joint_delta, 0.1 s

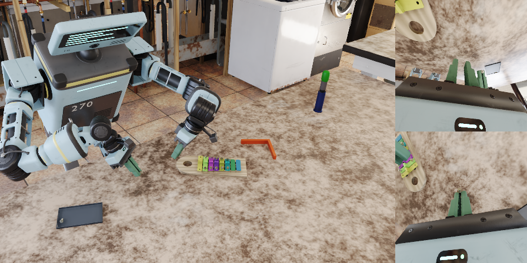R joints 96 29 -60 109 -119 81 38, 551 -47 102, 34 40 -85, 55 -82 -17, 4. L joints 112 19 -63 64 97 -105 74, 588 98 142, -28 -34 -90, 49 -86 17, 16. Torso joints 325. Base. Camera 1482 -535 915, -66 54 -53, 62 78 3

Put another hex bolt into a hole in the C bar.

R506473486499466463448496 L504475514470518492476500 B500500500
